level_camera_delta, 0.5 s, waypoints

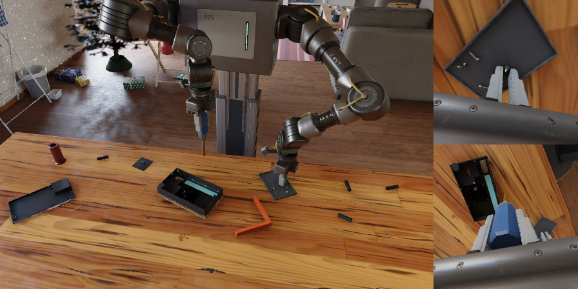R -60 617 892, 0 100 0, 52 0 86, 34. L 250 876 868, 0 100 0, 57 0 82, 11. Base. Camera 892, -1 62 78, 100 2 0

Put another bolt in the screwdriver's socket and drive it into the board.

R500499500500500500466 L502501498500500500500 B500500500
